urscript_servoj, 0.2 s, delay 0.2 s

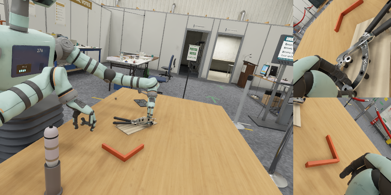R joints 51 48 -45 132 72 -115 102, 443 -118 123, -1 0 -100, 98 18 -1, 29, tips 13 11 105, 12 68 106, 5 36 62. L joints 56 40 -16 48 108 -96 -43, 620 304 38, 0 0 -100, -35 94 0, 9, tips 13 -28 105, 20 -49 106, 5 -51 106. Torso joints 205. Base. Camera 746 -626 449, -16 94 -30, 97 21 14
servoj([0.8935, 0.8422, -0.7794, 2.3106, 1.2646, -2.0125, 1.7842]) # right
rq_move(164) # right
set_thumb([0.013, 0.011, 0.105]) # right
set_index([0.012, 0.068, 0.106]) # right
set_middle([0.005, 0.036, 0.062]) # right
servoj([0.9809, 0.6912, -0.2836, 0.8403, 1.8842, -1.6720, -0.7533]) # left
rq_move(227) # left
set_thumb([0.013, -0.028, 0.105]) # left
set_index([0.020, -0.049, 0.106]) # left
set_middle([0.005, -0.051, 0.106]) # left
set_torso([0.205])
set_base([0.000, 0.000, 0.0000])

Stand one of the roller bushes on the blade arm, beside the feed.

set_middle([0.005, 0.037, 0.062]) # right
rq_move(232) # left
set_middle([0.006, -0.052, 0.106]) # left
set_base([0.000, 0.000, -0.0001])
